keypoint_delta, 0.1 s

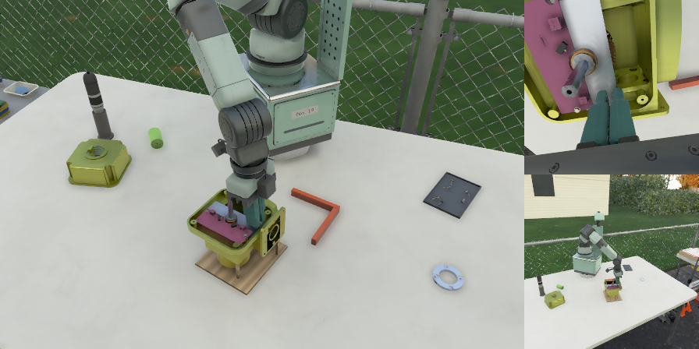R -16 664 651, 7 100 -5, 57 0 82, 6. Camera 810, 0 65 76, 100 0 0

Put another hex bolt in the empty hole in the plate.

R495501504513499497506500488
